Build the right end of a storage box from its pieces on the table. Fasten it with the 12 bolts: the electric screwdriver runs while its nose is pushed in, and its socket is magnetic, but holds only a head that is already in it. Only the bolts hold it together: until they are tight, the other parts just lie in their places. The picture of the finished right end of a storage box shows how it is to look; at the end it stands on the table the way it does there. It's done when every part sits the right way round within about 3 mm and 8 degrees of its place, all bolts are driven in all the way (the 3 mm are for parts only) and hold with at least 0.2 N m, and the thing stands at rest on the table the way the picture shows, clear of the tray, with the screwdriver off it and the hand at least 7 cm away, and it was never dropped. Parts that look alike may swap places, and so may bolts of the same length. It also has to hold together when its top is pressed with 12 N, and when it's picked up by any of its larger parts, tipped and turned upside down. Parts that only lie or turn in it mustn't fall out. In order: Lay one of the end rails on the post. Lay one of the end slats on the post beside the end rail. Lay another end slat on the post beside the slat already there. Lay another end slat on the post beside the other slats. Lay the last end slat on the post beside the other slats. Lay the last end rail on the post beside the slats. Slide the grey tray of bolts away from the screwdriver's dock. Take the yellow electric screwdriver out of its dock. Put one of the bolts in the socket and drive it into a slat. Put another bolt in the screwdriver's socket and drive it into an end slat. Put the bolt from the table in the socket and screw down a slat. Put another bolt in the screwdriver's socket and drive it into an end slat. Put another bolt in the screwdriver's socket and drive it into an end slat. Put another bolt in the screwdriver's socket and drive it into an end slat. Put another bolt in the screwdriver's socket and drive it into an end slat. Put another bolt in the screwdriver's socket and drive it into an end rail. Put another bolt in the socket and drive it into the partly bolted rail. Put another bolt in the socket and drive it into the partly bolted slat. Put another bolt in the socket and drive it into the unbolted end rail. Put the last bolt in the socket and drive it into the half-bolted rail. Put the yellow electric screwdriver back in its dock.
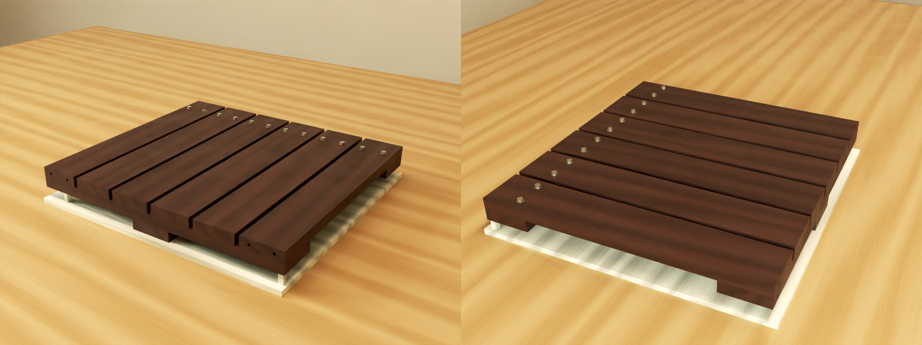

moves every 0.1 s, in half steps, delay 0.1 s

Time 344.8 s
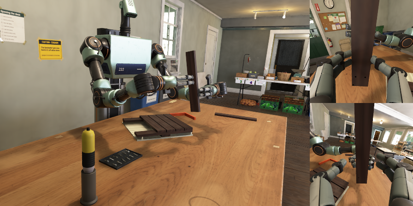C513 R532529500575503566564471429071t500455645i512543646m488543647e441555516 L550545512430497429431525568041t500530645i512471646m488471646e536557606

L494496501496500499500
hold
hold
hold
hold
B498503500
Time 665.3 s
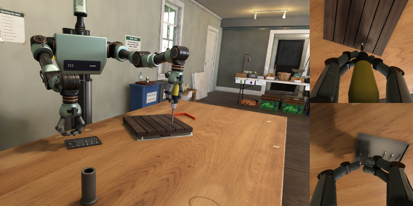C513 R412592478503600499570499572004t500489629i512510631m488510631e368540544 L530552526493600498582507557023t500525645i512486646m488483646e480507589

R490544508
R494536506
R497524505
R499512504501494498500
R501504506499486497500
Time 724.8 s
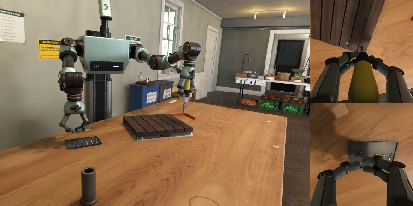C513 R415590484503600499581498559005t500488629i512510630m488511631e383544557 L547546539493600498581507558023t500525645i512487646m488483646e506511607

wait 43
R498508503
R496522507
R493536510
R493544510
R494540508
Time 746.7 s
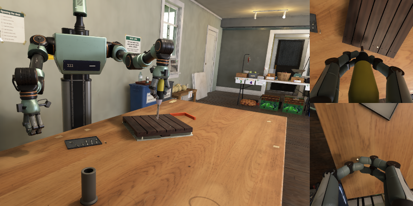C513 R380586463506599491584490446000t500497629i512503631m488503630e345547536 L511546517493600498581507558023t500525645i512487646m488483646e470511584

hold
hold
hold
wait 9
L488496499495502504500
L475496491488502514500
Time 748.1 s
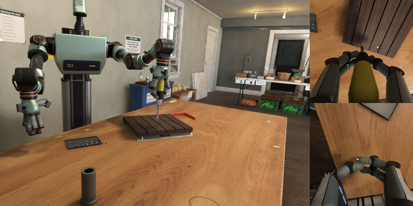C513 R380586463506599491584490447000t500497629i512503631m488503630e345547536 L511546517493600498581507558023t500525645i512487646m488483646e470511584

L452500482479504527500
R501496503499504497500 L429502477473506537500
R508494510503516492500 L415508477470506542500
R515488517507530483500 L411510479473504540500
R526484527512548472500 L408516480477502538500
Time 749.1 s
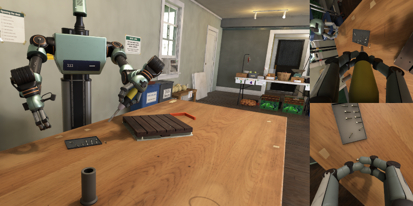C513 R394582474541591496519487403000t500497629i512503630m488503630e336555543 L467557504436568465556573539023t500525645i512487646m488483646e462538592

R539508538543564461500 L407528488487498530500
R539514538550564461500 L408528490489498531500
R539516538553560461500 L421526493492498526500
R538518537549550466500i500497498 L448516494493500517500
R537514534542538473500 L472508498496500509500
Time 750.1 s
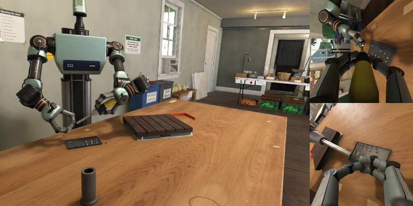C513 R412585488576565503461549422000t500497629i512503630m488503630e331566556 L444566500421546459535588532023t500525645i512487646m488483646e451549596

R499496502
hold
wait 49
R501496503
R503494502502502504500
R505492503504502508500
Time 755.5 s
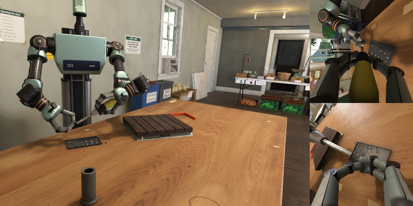C513 R412585488575566503460549422000t500497629i512503630m488503630e332566556 L444566500422546459535588532023t500525645i512487646m488483646e451549595

R508490503504504512500
R507490504504506512500
R505488503503506509500
R503492502503502507500
R503494502
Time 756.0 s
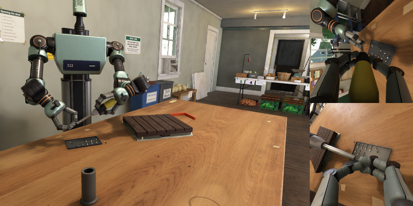C513 R414583488569572502453547426000t500497629i512503630m488503630e336565555 L444566500422546459535588532023t500525645i512487646m488483646e451549595

R502496504
R502494504
hold
R501496503
R501498503
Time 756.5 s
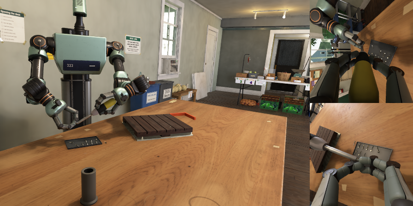C513 R415583489569573503453547426000t500497629i512503630m488503630e337564555 L444566500422546459535588532023t500525645i512487646m488483646e451549595

hold
hold
R499500504
R499500504499500502500
R501498503501496506500
R501496503497498508500
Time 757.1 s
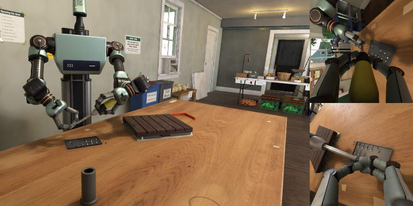C513 R415583489568573503453547425000t500497629i512503630m488503630e338564555 L444566500422546459535588532023t500525645i512487646m488483646e451549596

R501496503486504507500
R501496503482504512500
R499492502494494520500
R500490500497490522500
R500492500487498516500
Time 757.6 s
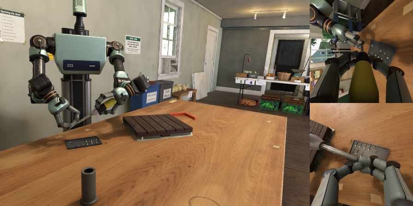C513 R415582489557582499449534421000t500497628i512503630m488503630e344563555 L444565500422546458535588532023t500525645i512487646m488483646e451549595

R499496502484504509500i500497498
R499494504491500506500
R499494504498496506500
hold
hold
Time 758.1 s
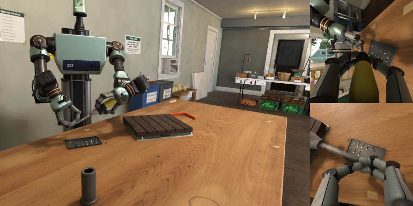C513 R414582489551585494448525418000t500497628i512503630m488503630e347563557 L444565500421546459534588532023t500525645i512487646m488483646e451549596

hold
R499496502
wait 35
Lm500518493
hold
hold
hold
hold
hold
hold
hold
hold
R501498503
Rt500500499i500500499m500500499
Rt500494500i500505500m500505500
Rt500490501i500510500m500510500
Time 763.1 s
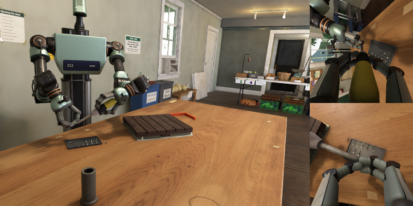C513 R415582489552585494448525418000t500496628i512503630m488504630e347563557 L444566500421546459535588532023t500525645i512487646m488483646e451549596

Rt500489502i500510501m500509501
Rt500491502i500508500
Rt500494501i500504500
Ri500501500
Rt500500499
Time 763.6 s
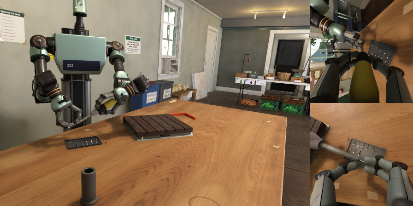C513 R415582489552585494448525418012t500484630i512514631m488513631e347563557 L444566500422546458535588532023t500525645i512487646m488483646e451549596

Rt500502500
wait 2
R498494503 L501496503
R493486503 L505496503
R488480504 L509494504499500497500
R483472503 L529488507501500491500
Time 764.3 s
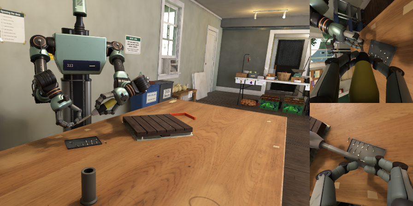C513 R414581489552585493448525419011t500485630i512514631m488513631e347563557 L444566500422546459535588532023t500525645i512487646m488483646e451549595

R479470506 L550480512502500487500
R485476504 L575474517502502482500
R491488503 L594472522503502478500
L598472522506500477500
R499496502 L593476523506500477500
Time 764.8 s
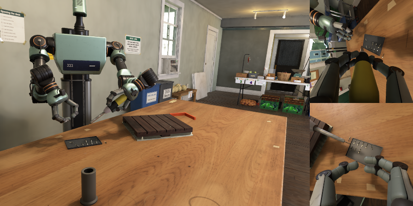C513 R410576489552585493448525419011t500485630i512514631m488513631e344563555 L463560504429558460548581534023t500525645i512487646m488483646e462542595

L593476526506500477500
L598476529506500477500
L600474530506500477500
L600474530507502476500
L597474531508500477500
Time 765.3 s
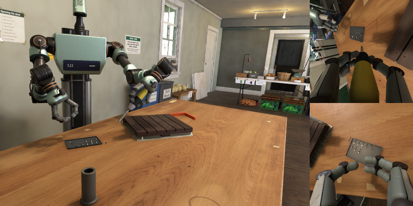C513 R410576489552585493448525419011t500485630i512514631m488513631e344563555 L486555509441572463562569537023t500525645i512487646m488483646e472533595

L593476533510500478500
L593480538511500476500
L594482543512500474500
L592486549514498476500
L582490550513498477500
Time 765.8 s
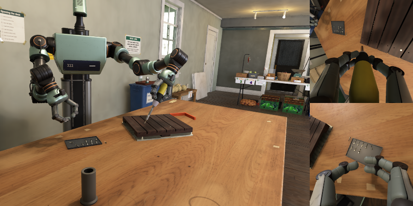C513 R410576489552585493448525419011t500485630i512514631m488513631e344563555 L513550518458586471575551542023t500525645i512487646m488483646e482518595

L572496550514498478500
L562500551516498479500
L539508538513498484500
L516518523507498490500m500518492
L501520510
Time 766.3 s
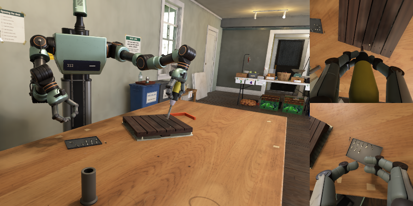C513 R411576489552585493448525418011t500485630i512514631m488513631e344563555 L531550530475595482581531549023t500525645i512487646m488483646e486513597

L495512504501500498500
L493504503
hold
L496496502
hold
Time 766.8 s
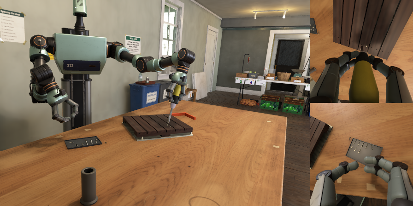C513 R411576489552585493448525419011t500485630i512514631m488513631e344563555 L531554531476596483582530550023t500525645i512487646m488483646e486515598

hold
hold
hold
hold
hold
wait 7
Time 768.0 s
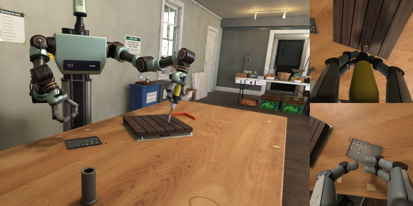C513 R411576489552585493448525419011t500485630i512514631m488513631e344563555 L531554531476595483582530550023t500525645i512487646m488483646e486515598

hold
hold
hold
hold
hold
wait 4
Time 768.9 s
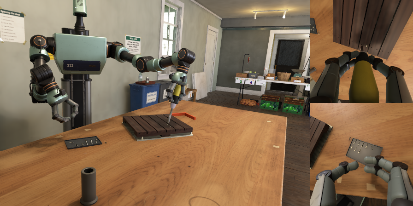C513 R411576489552585493448525419011t500485630i512514631m488513631e344563555 L531554531476595483582530550023t500525645i512487646m488483646e486515598

hold
hold
hold
hold
hold
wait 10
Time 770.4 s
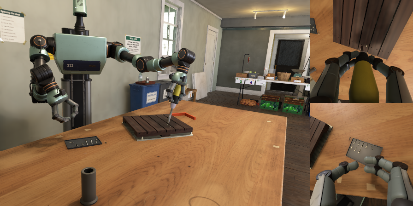C513 R411576489552585493448525419011t500485630i512514631m488513631e344563555 L531554531476595483582530550023t500525645i512487646m488483646e486515598

hold
hold
hold
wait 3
L495496504
L489502505
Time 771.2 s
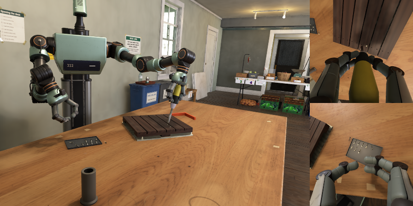C513 R411576489552585493448525419011t500485630i512514631m488513631e344563555 L531554531476595483582530550023t500525645i512487646m488483646e486515598

L486508507
L488508504
L492504502
L494500501
L496500502
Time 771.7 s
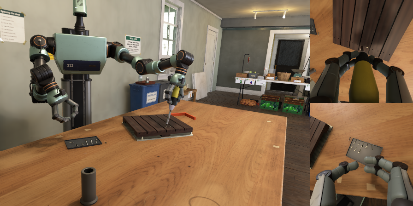C513 R411576489552585493448525419011t500485630i512514631m488513631e344563555 L530556531476596483582530550023t500525645i512487646m488483646e485519598

L498498503
L499498504
L501496506t500478492
L500496507
L501496506501500498500m500519492
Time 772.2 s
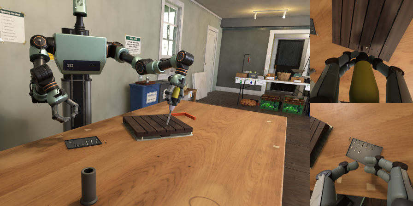C513 R411576489552585493448525419011t500485630i512514631m488513631e344563555 L530557531476595483582530550023t500525645i512487646m488483646e485519598

L498496503502500497500
L489494498506500492500
L481494492508500488500
L476494489510500485500
L476496486512500486500
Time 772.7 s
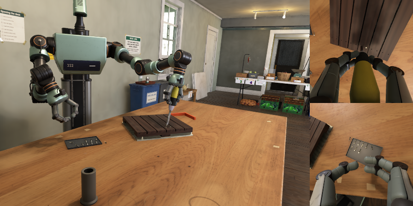C513 R410576489552585493448525419011t500485630i512514631m488513631e344563555 L528556530483598488583521551023t500525645i512487646m488483646e482520596

R499498502 L476496486512500486500
L477494484512500486500
L477494487509500487500
L479492491508500488500
L486496496506500492500
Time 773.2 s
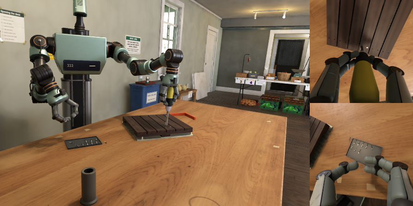C513 R411576489552585493448525419011t500485630i512514631m488513631e344563555 L523556526494600496585507552023t500525645i512487646m488483646e477520592

L492496497
hold
hold
hold
hold
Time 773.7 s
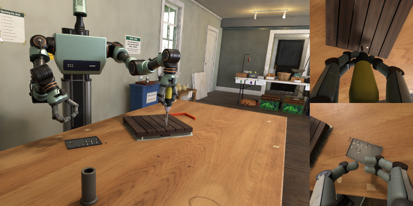C513 R411576489552585493448525418011t500485630i512514631m488513631e344563555 L522556525496600498585504552023t500525645i512487646m488483646e475520590

hold
hold
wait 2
L498496503501500503500t500482494i500509496m500515494
L498496503500500507500t500487496i500506498m500512496
L498496503500500507500t500489497i500504499m500510497
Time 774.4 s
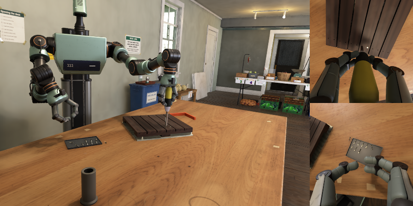C513 R411576489552585493448525419011t500485630i512514631m488513631e344563555 L522556525495600499585505552023t500525645i512487646m488483646e476518590

L498498503499500504500t500491498i500503499m500509497
L498500503t500493498i500503499m500508497
Lt500494498i500503499m500507497
L496498502i500502499
L496500502t500495498
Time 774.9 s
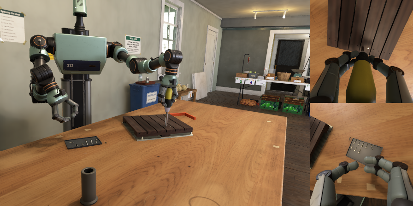C513 R411576489552585493448525419011t500485630i512514631m488513631e344563555 L522557525492600499585508552025t500525645i512486647m488482647e476517590

Lt500495499i500501499m500506498
L497500505
L497502505t500497500i500501500m500503499
Lt500499500i500501500m500501500
L498500503t500501500i500499500m500499500
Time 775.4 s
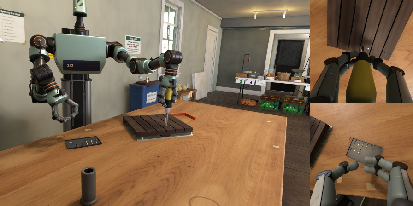C513 R410576489552585493448525418011t500485630i512514631m488513631e344563555 L522558525492600498585507552025t500526645i512485646m488482647e476517590

hold
hold
L498498503
hold
Lm500501500
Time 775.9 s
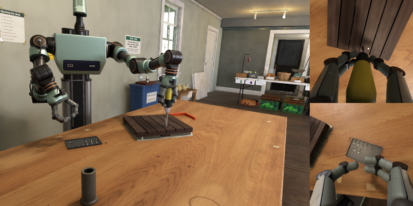C513 R410576489552585493448525419011t500485630i512514631m488513631e344563555 L522558525492600499585508552028t500527645i512484646m488481647e476517590

Lt500499499
hold
Li500501500
hold
Lt500498500
Lt500502500i500497500m500498499
hold
Li500497500m500497499
Li500497500m500497500
L499498502499500497500t500498500i500493500m500496500
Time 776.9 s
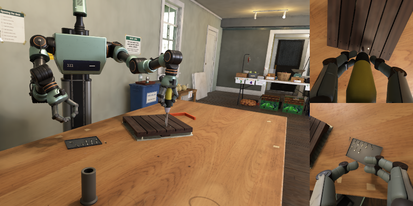C513 R410576489552585493448525418011t500485630i512514631m488513631e344563555 L522558525492600499585508552032t500529645i512482646m488478646e476517590

L502498501498500492500t500496500i500494500
L503500502498500492500
hold
Lt500500501
L499498502
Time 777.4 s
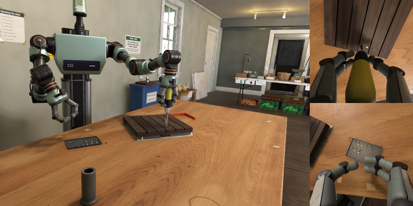C513 R410576489552585493448525418011t500485630i512514631m488513631e344563555 L523558525496600498585504552033t500525645i512476647m488475646e475519590

Lt500496500i500505500m500504500
Lt500495500
Lt500495500i500505500
Lt500501500i500505500m500504501
Lt500501500i500500499
Lt500498499i500501499m500499500
Lt500489497i500506498m500504498
